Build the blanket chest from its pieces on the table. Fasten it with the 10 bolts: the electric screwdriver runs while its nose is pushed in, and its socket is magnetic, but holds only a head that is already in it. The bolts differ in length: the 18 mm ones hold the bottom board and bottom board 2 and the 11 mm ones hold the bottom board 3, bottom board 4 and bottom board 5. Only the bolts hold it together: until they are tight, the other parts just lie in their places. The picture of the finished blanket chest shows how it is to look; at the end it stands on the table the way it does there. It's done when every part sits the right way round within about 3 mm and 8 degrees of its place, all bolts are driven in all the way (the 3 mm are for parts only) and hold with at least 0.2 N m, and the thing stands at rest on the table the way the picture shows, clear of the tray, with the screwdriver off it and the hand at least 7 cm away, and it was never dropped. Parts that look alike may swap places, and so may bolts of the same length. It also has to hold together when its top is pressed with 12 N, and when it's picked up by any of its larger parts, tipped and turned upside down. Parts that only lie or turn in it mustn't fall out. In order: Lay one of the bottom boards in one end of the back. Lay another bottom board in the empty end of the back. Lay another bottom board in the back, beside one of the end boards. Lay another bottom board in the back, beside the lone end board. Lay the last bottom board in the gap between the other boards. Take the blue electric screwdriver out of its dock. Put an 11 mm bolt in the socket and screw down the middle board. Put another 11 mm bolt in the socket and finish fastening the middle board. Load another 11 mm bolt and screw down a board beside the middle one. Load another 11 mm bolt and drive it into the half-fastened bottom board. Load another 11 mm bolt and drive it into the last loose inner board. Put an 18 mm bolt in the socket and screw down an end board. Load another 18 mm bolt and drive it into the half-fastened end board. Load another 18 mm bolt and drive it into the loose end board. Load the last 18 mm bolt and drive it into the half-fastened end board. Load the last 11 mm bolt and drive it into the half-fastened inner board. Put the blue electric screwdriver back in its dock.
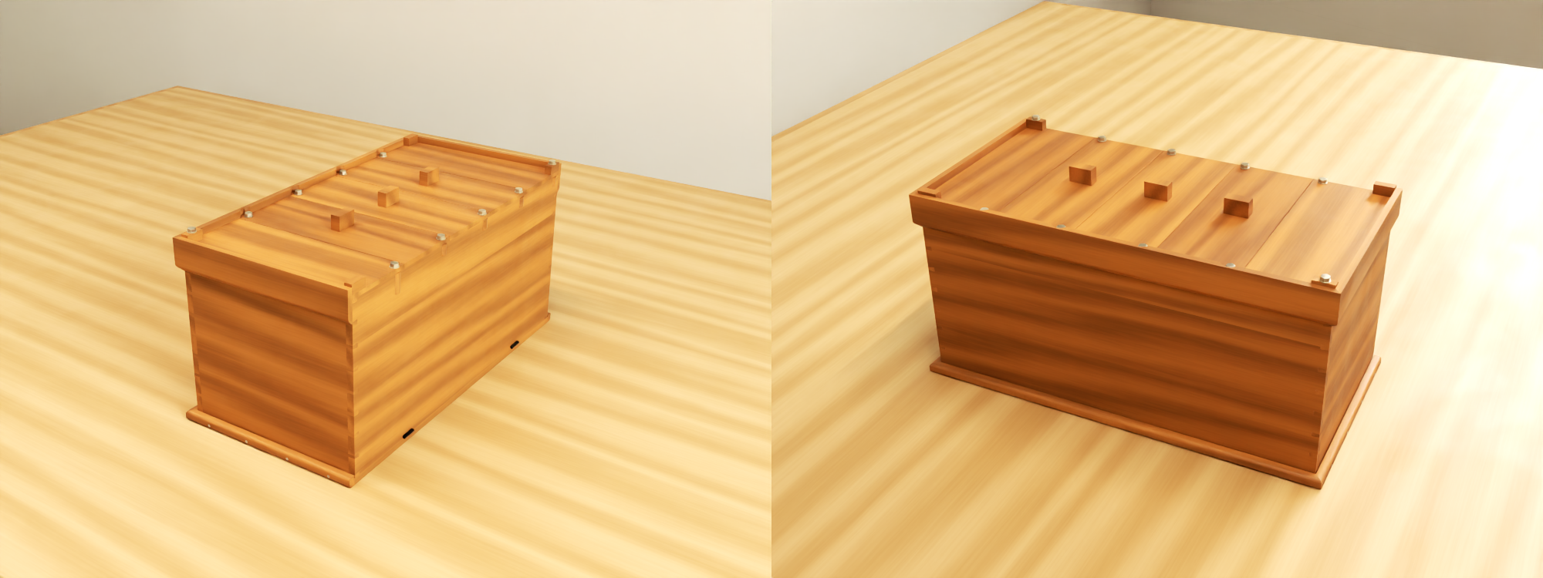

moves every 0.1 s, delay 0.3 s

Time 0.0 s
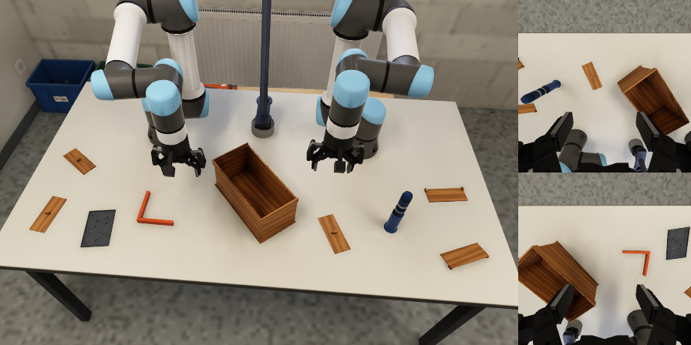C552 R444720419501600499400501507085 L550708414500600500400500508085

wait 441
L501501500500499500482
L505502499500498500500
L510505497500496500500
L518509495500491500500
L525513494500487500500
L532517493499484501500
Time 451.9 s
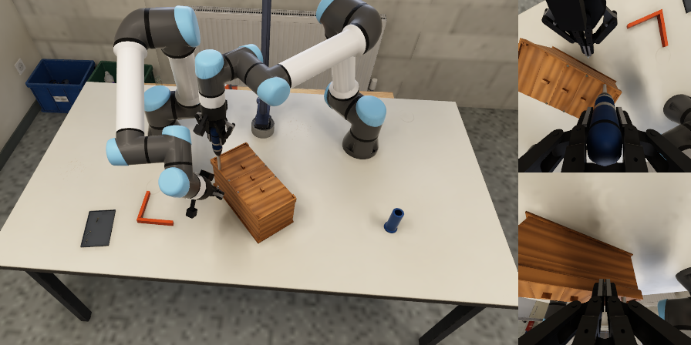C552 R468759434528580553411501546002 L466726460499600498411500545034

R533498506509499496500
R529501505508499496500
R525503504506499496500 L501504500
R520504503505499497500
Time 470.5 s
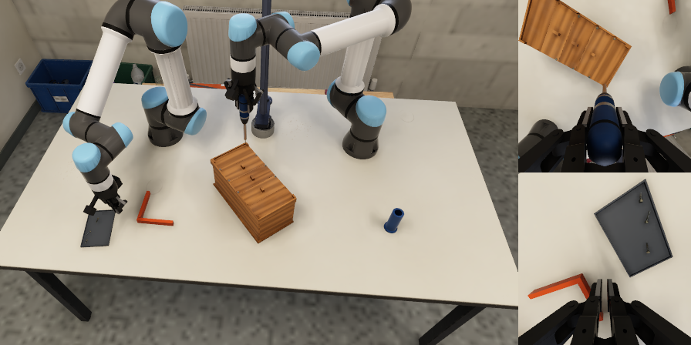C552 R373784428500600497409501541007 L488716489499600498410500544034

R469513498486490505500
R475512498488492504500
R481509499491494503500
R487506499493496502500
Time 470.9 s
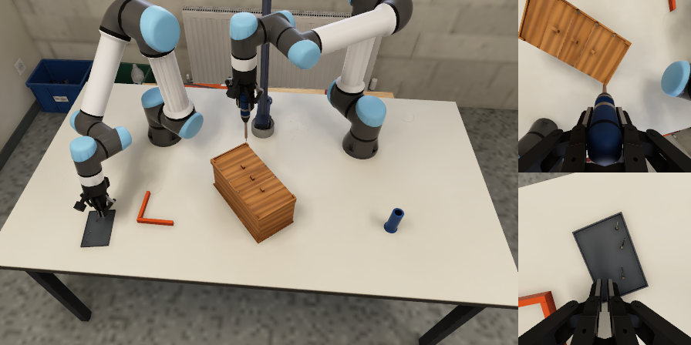C552 R359789428494597476404501526007 L488716490500600499410500544034

R493503500496498501500
R498502500498499501500
hold
hold
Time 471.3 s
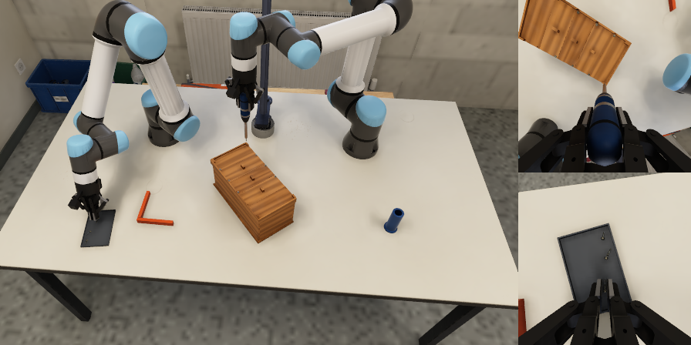C552 R353792427494594466402501520007 L488716489500600499410500544034

hold
hold
hold
hold
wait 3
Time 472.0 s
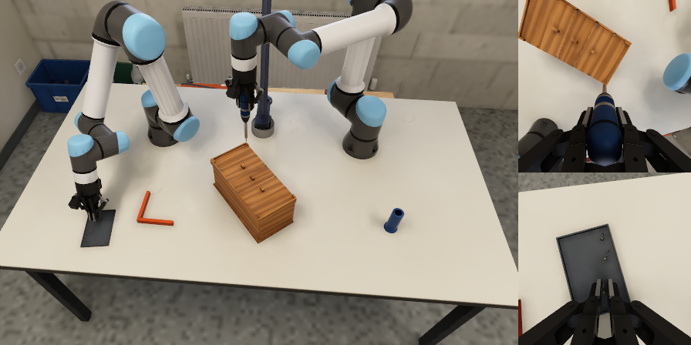C552 R353792427493593465402500519007 L488716489500600499410500544034

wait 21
L501500500
R500502500 L501502501
R500504501 L501503501
R500504501 L500504501
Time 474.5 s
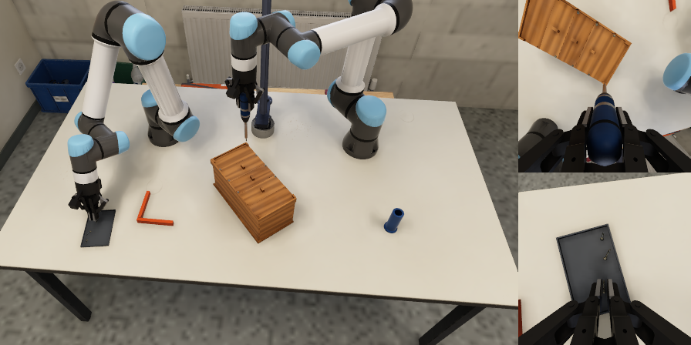C552 R353792427493593465402500519007 L488716489500600499410500544034

R501503500500499500500 L500503501
R501504500 L501503500
R500504500 L501503500
hold
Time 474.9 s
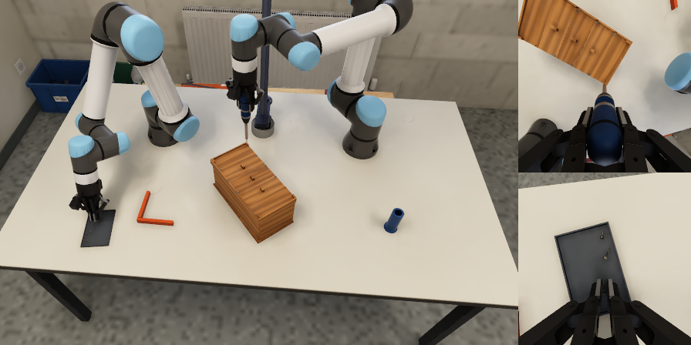C552 R353794428494593465402500519007 L489718490500600499410500544034

R500501500 L500501501
R501502499 L500501501
R501503499
R500502500 L501500500
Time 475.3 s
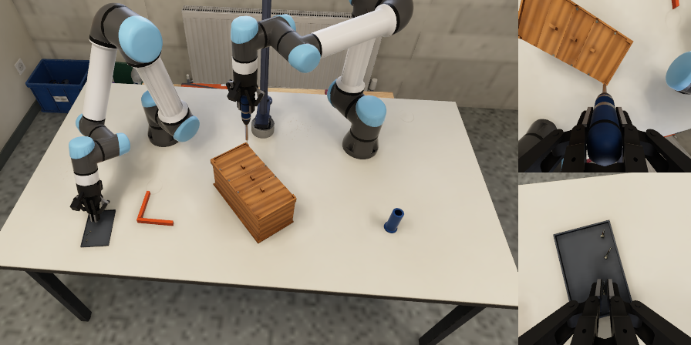C552 R353795428494594465402500519007 L489719490500600499410500544034

R500502500 L501500500
R500502500 L500500500
R500503500 L499501500
R500502501
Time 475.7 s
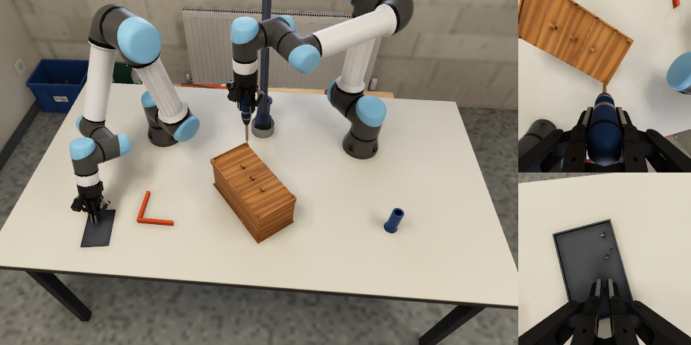C552 R353796427494594465402500519007 L489720490500600499410500544034

hold
L500500500
hold
hold
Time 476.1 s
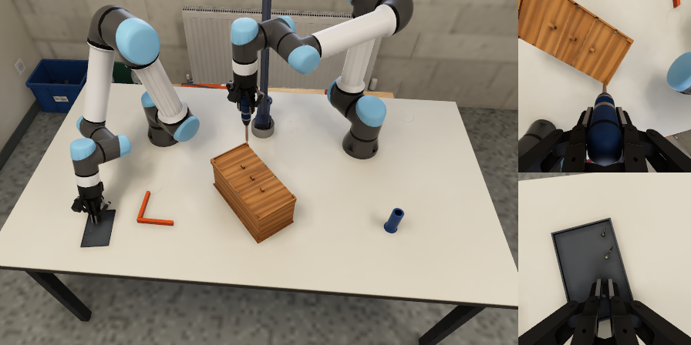C552 R353797428494593465402500519007 L489720490500600499410500544034

L500500501
hold
L499499499
hold
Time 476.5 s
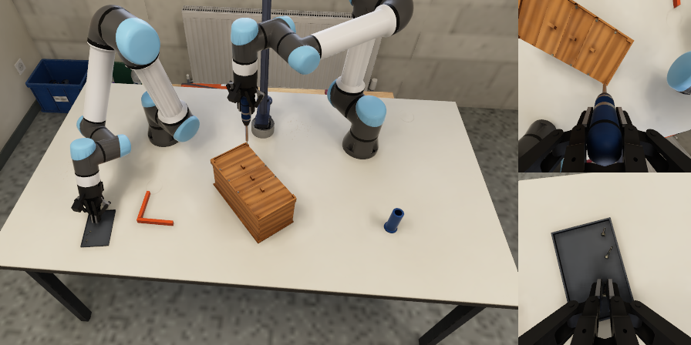C552 R353797428494593465402500519007 L489720490500600499410500544034

L500500499
L500500500500500501500
L500500500
hold
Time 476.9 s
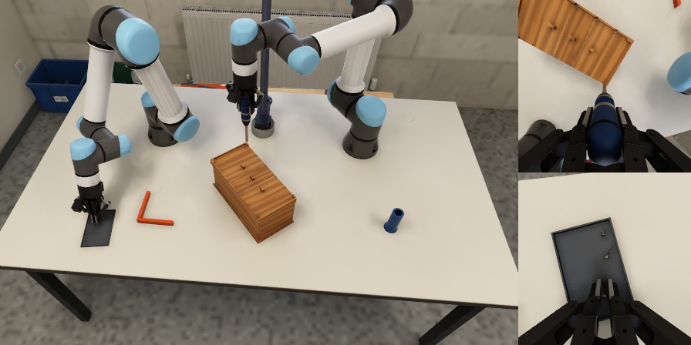C552 R353797428494593465402500519007 L489721490500600499410500544034

hold
hold
hold
hold
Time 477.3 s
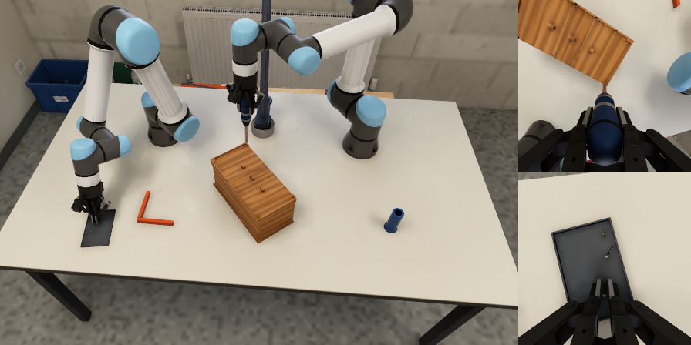C552 R353797428494594465402500519007 L489721490499600499410500544034

hold
hold
hold
R500501500 L500500500
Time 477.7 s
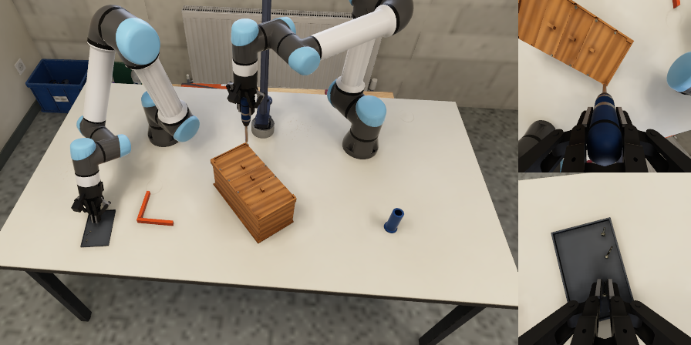C552 R353797428494594465402500519007 L489721490499600499410500544034

L500501500
L500502500
R499501500500500500495 L501502500
L501502500
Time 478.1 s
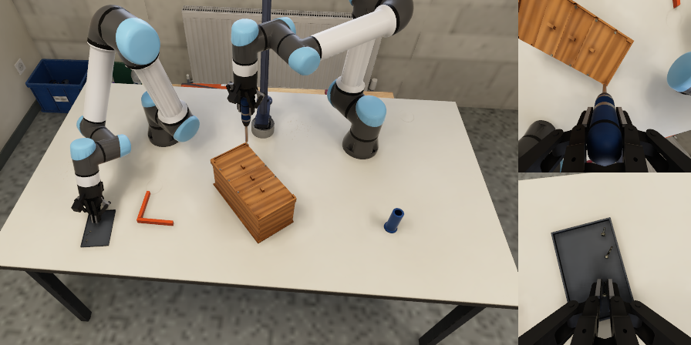C552 R353797428494593465402500519007 L489721490499600499410500544034

R500501500500500500494 L500501500
L500501500
hold
R500498500 L500500500
